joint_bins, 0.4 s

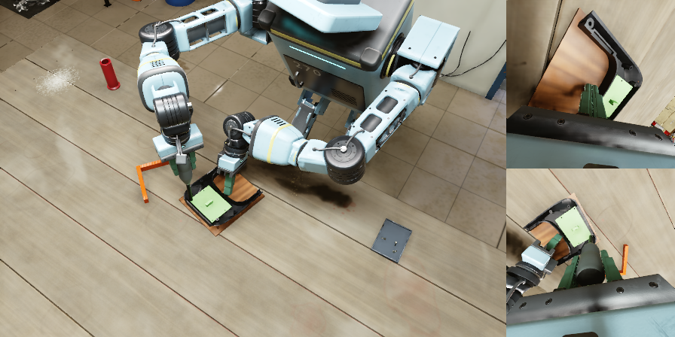R joints 120 27 -82 81 -91 98 -7, 588 -149 178, 1 1 -100, 87 -49 1, 37. L joints 106 -3 -97 88 48 -91 15, 502 -78 21, 47 9 -88, 86 17 48, 0. Torso joints 364. Base. Camera 1036 376 1062, -49 -34 -80, -56 83 -1

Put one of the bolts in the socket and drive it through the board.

116 126 148 128 114 141 127 0 128 128 128 128 128 128 128 12 128 128 128 128
